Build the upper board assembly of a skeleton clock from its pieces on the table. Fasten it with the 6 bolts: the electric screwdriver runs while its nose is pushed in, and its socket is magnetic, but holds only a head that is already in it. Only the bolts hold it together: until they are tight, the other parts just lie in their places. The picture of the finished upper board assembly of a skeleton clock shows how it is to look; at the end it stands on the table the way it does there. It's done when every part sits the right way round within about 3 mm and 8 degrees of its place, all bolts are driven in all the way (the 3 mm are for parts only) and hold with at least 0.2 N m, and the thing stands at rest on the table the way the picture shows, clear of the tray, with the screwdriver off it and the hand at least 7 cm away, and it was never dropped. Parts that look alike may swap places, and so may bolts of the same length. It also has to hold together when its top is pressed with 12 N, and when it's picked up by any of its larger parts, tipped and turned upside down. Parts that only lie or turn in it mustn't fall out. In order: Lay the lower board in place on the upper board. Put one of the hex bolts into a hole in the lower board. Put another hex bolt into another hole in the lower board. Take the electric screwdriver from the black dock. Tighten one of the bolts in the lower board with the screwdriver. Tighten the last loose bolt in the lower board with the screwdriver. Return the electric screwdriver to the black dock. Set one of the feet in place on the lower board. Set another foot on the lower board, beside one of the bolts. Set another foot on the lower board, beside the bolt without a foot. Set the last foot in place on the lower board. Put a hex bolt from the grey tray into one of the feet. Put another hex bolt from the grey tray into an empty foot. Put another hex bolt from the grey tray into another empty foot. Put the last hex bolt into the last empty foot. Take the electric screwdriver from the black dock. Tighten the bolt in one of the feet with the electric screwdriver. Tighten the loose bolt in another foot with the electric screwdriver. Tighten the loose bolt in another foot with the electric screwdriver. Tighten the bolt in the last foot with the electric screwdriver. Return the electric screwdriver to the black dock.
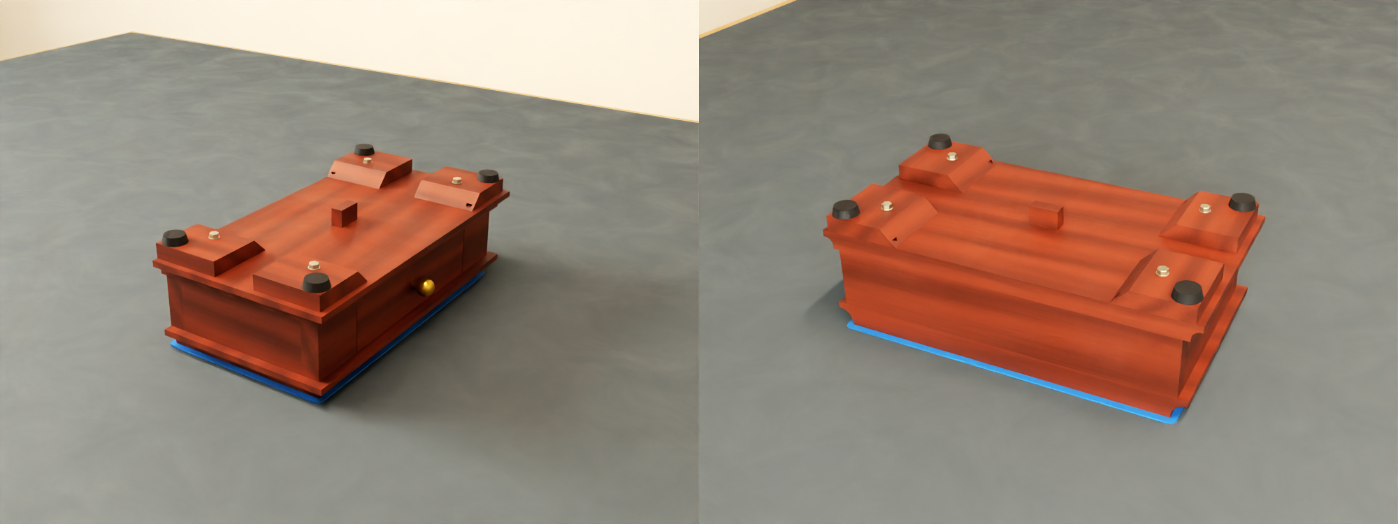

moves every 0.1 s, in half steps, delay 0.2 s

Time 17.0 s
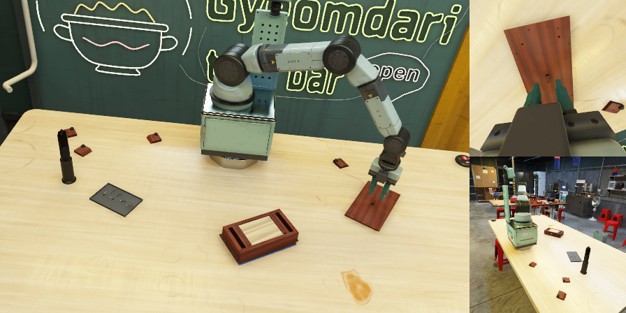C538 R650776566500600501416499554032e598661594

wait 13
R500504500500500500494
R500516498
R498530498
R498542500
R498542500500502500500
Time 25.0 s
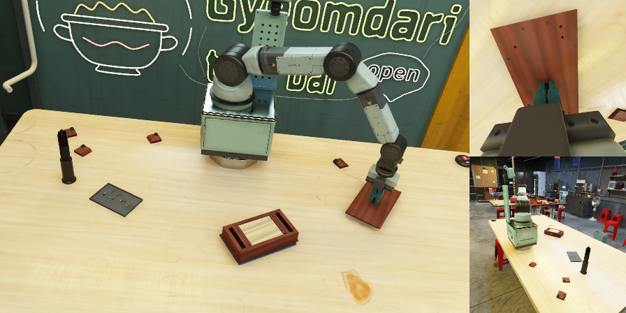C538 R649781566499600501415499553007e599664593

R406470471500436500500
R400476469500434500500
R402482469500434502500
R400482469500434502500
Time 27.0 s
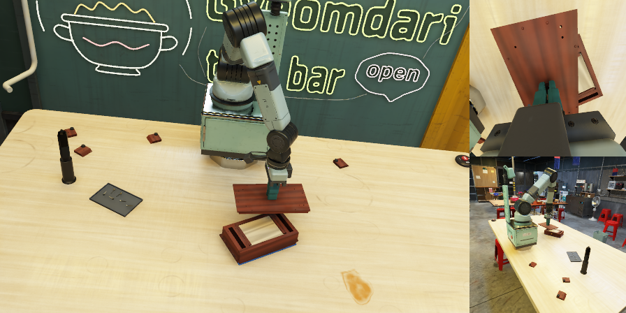C538 R552758535500600500517500401007e517630562

R465532491500476502500
R482528496
R496516498
R500506500500500500500
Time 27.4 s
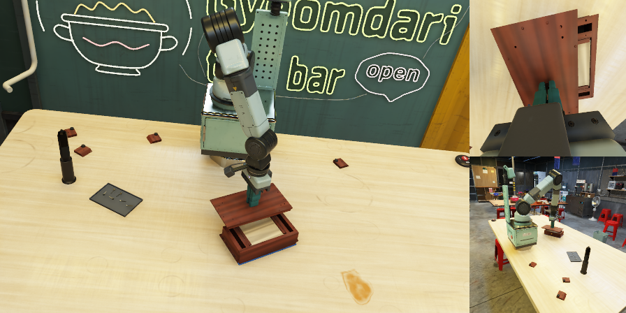C538 R539763531500600500546500411007e506635559

hold
hold
hold
hold
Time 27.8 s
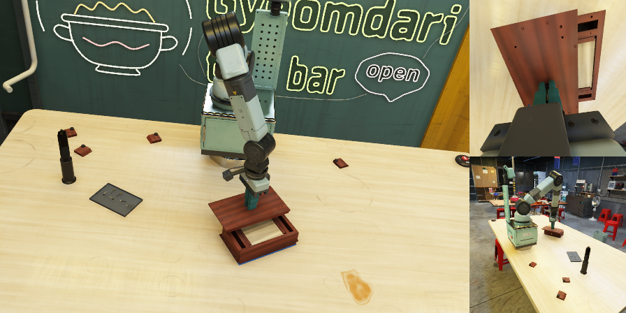C538 R538765531499600500547501412007e507636558

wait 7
R505500494
R512502483
R521504470
R530506457
R534508453
R530510457
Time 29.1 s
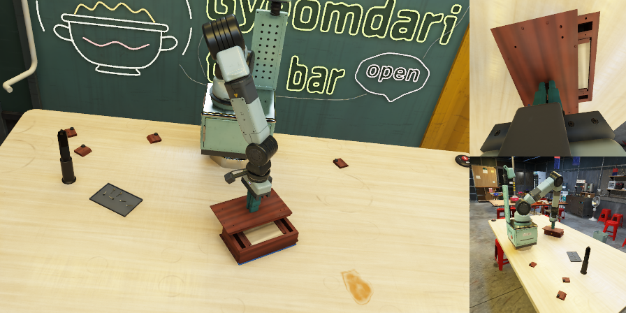C538 R540766527499600500547501412007e507638556

R521514466
R514518479
R507520491
R502518498
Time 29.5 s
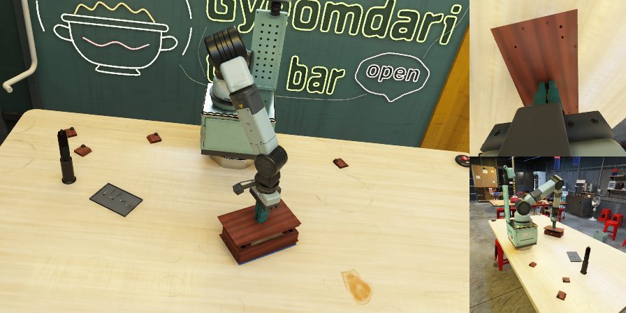C538 R546768519499600501547501412007e509644551

R500510500
R500506500
R500506500
R500504500
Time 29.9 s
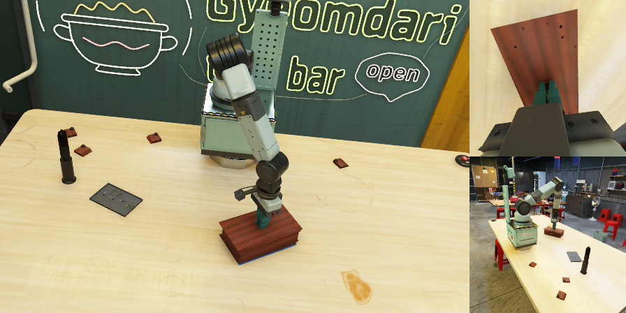C538 R547772518499600500547500412007e511647549

R500504500
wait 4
Re516496501
hold
hold
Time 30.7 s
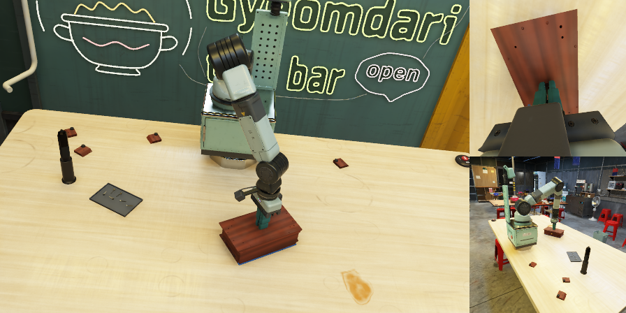C538 R547772518499600500547501412007e511648549

hold
hold
R500502500500500500517
hold
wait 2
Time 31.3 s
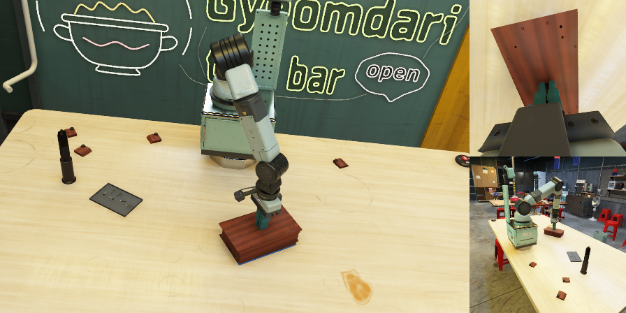C538 R547773518500600500547500412008e513647549

hold
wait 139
R500494500
R500478500
R490460503500500500506
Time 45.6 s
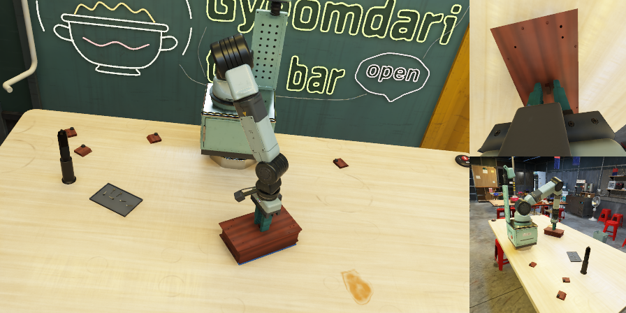C538 R547773518500600500547501412024e513647549

R467448509500502500500
R440452519500506498500
R417472525500508498500
R401492527500508498500
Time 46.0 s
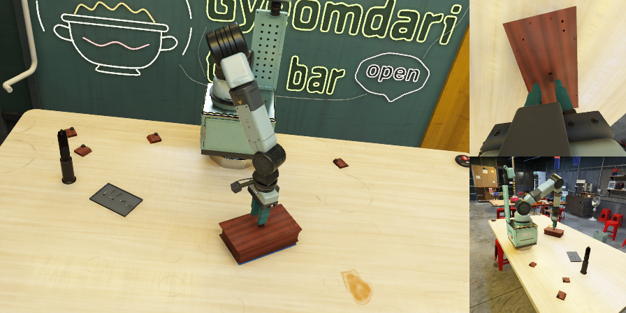C538 R543764519499600500546500411030e510642553

R397506529502508498500
R399512527502508500500
R397516527500510500500
R397518527500510500500
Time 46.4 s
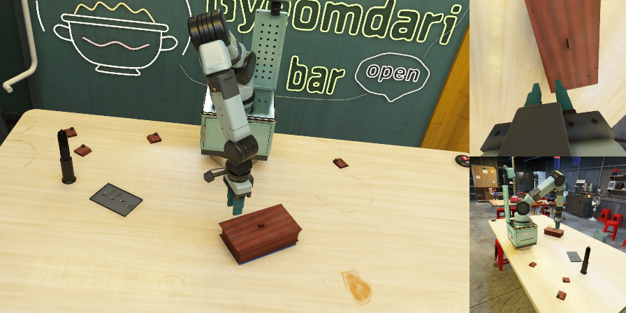C538 R523763524501600501540500409030e497636560

R399514527500510498500
R399512527500508498500
R393514528502508500500
R397514527502508500500
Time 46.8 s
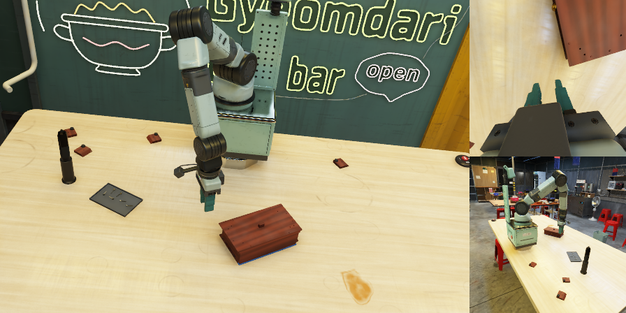C538 R501766530502600500534500406030e485636566

R395512527500510500500
R399510525500510498500
R399510525500508498500
R397508527500508500500
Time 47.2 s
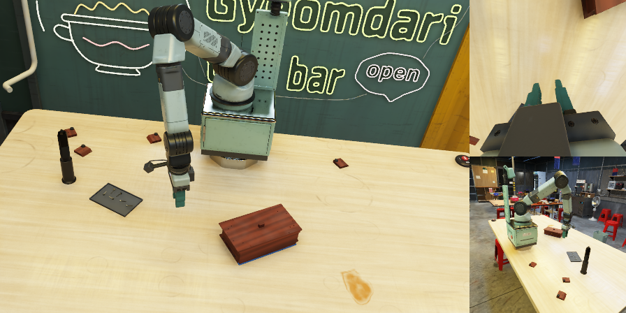C538 R480769535503600501528500404030e471639573

R399508529500508500500
R399510527500510500500
R403516527500510500500
R411522524500508500500
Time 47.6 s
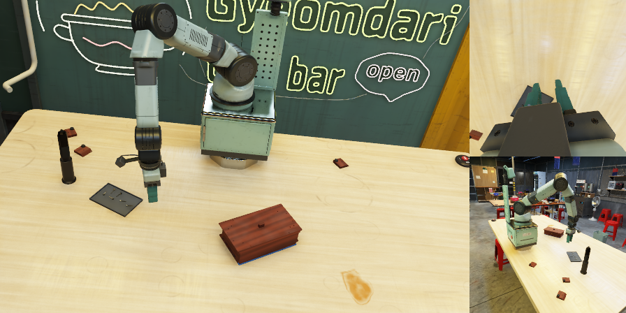C538 R458770540504600501522500402030e458643583

R424528519500506500500
R441534513500504500500
R459542508500504500500
R475542506
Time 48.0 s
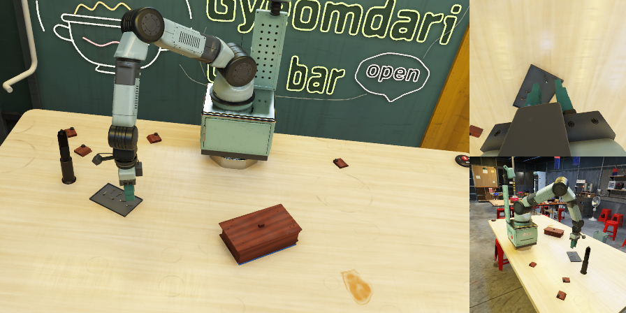C538 R441775544504600501517500401030e448650591

R490534503
R498522500
R500510500
hold
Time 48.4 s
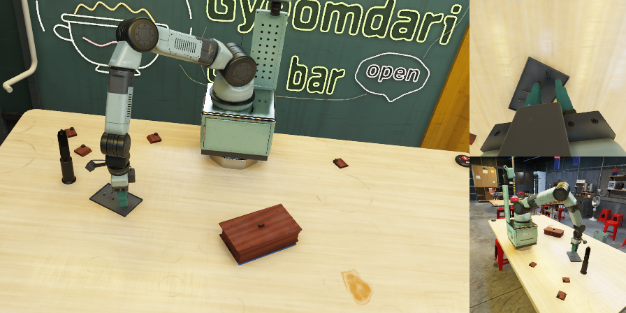C538 R436783546505600501515500401030e444657591

R500500500
hold
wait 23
R500500498500494500483
R501502494500484500500
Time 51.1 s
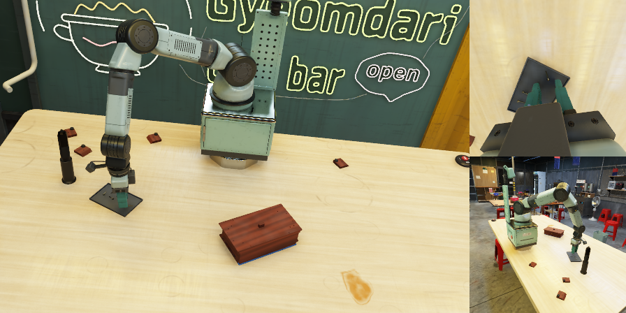C538 R436784546504600501515500401030e444658590

R503504494500484500500
R502504496500492500500
hold
R500504500
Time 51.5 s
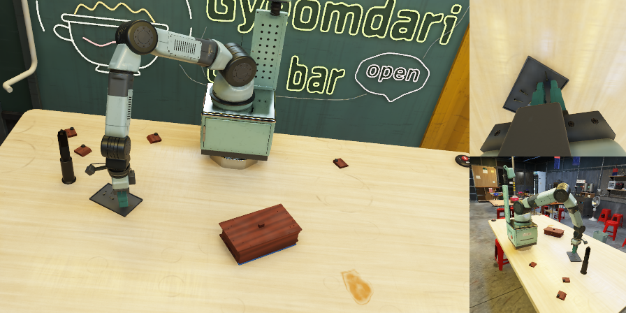C538 R436784545504600501524500403013e444659590

R500506500
R500508500
R500510500
R500510500
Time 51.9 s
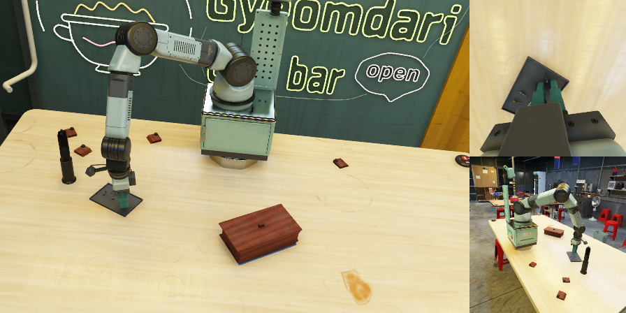C538 R437785545504600501524500403013e444660590

R500508500
R500506500
R500506500
hold
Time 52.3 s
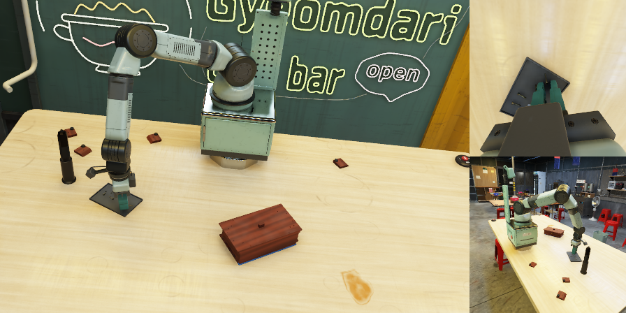C538 R437787545504600501524500403013e443661589

R500504500
R500504500
R500500500
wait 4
R500500500500500500487
hold
hold
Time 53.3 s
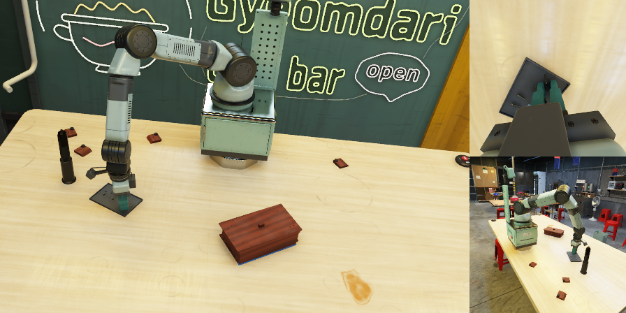C538 R437788545504600501524500403013e443662589

hold
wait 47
R500496500
R500482500
R502464498500504502500
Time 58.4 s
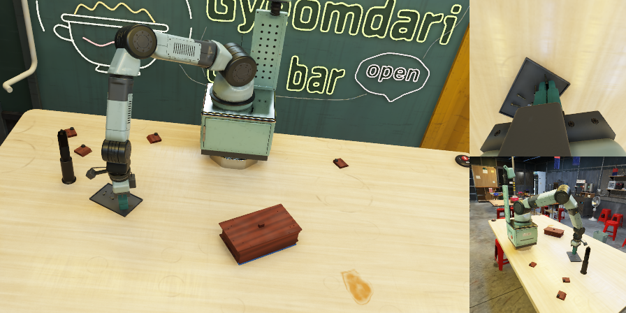C538 R437788545504600501524500403006e443662589

R515444493499520510500
R529436489498536518500
R539448486500550524500
R548468482501560528500
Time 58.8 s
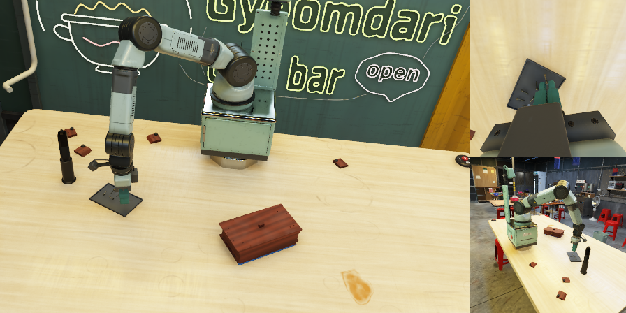C538 R439779544500600500515500401006e447655588

R552480481505564531500
R550484482507564531500
R550484484511564529500
R552486485516564528500
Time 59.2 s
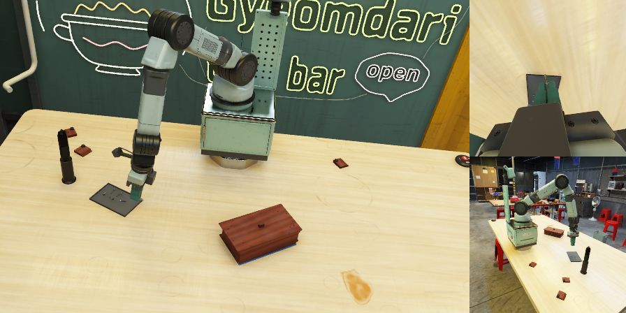C538 R448773540480598506472500404006e471642571

R556488485520564524500
R558488485522564524500
R557484487524564520500
R561484488526564518500
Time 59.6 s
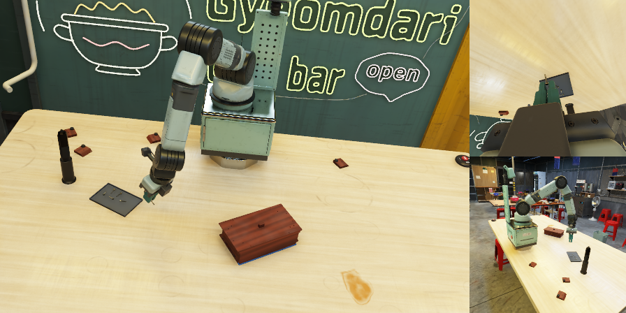C538 R459770537470591529432501426006e492643557

R563484490527564515500
R567484488529564511500
R563484490530562507500
R567484488532566503500
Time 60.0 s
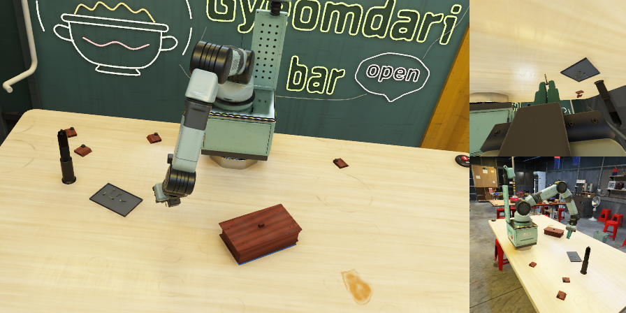C538 R472766535478579557406500465006e500653548

R568484486532566499500
R568484484531564495500
R570484482531564493500
R568482480529564489500
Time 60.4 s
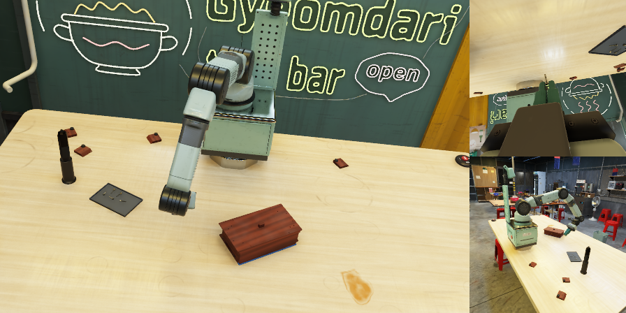C538 R486762532508564577401500510006e499665543

R566482478528564484500
R566482476528566482500
R569484474526566480500
R569486472522566478500
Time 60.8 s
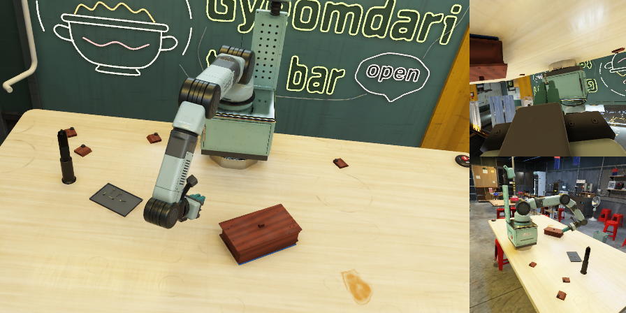C538 R501758528547545576415500553006e494677542

R563492472518562478500
R555502473512554479500
R542520476508544483500
R530534483505532486500
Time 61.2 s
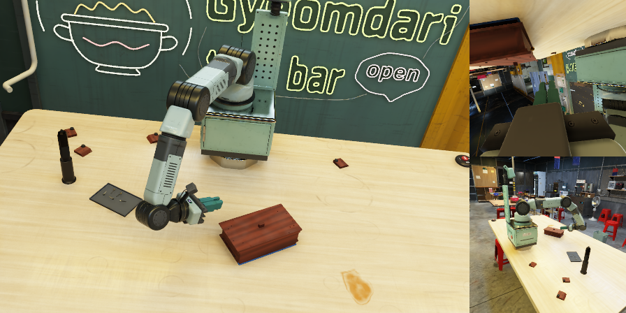C538 R515756522581525553446499584006e486681544

R515536491503520492500
R506528497
R500516500
hold
